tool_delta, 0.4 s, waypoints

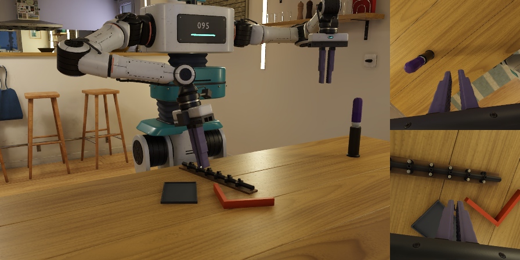R 23 308 1009, 22 97 -11, 62 -22 -75, 6. L 480 92 1345, 0 100 0, -100 0 -2, 15. Base. Camera 379, 0 20 98, 100 0 0

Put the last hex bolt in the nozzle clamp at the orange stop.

R553542509501456474494 L500500500500500500500 B500500500
